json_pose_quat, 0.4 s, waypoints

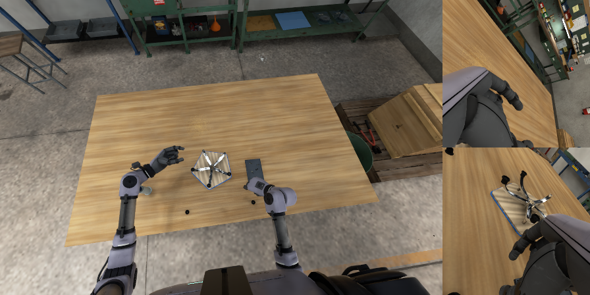R 272 -175 62, 0 0 -100, 64 77 0, 21, tips 15 21 125, 23 71 126, 5 44 74, -11 40 66, -27 38 60. L 453 151 248, 0 -100 0, -91 0 42, 27, tips 14 -18 124, 23 -75 126, 5 -44 74, -11 -40 66, -27 -38 59. Base. Camera 216 -6 891, 36 -4 -93, -12 -99 0
{"right": {"position": [0.272, -0.175, 0.062], "rotation": [0.001, 0.342, 0.940, 0.001], "gripper": 0.021, "thumb": [0.015, 0.021, 0.125], "index": [0.023, 0.071, 0.126], "middle": [0.005, 0.044, 0.074], "ring": [-0.011, 0.040, 0.066], "little": [-0.027, 0.038, 0.060]}, "left": {"position": [0.453, 0.151, 0.248], "rotation": [0.597, 0.594, -0.381, 0.380], "gripper": 0.027, "thumb": [0.014, -0.018, 0.124], "index": [0.023, -0.075, 0.126], "middle": [0.005, -0.044, 0.074], "ring": [-0.011, -0.040, 0.066], "little": [-0.027, -0.038, 0.059]}, "base": [0.000, 0.000, 0.000]}

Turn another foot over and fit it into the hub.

{"right": {"position": [0.270, -0.177, 0.062], "rotation": [0.001, 0.342, 0.940, 0.000], "gripper": 0.022}, "left": {"position": [0.452, 0.149, 0.247], "rotation": [0.598, 0.594, -0.380, 0.381], "thumb": [0.015, -0.018, 0.124]}, "base": [-0.002, -0.002, -0.003]}
